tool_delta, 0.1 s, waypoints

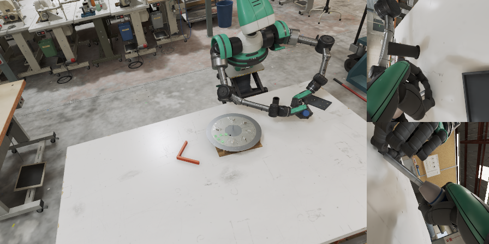R 605 1024 1090, 68 59 -45, 74 -55 39, 0, tips 35 64 103, 20 37 69, 6 35 69, -9 31 65, -21 30 63. L 581 1064 1220, -11 85 -51, 98 0 -21, 0, tips 19 -38 106, 19 -51 107, 7 -45 63, -11 -43 56, -22 -42 51. Base. Camera 1064, -8 66 75, 99 13 0

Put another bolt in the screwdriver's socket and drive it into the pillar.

R500499499501499500500t499502499i501507488m500508490r498509488l500510485 L500500502500499500500t499495498i501505497m500500500r500500500l501501500 B499500500
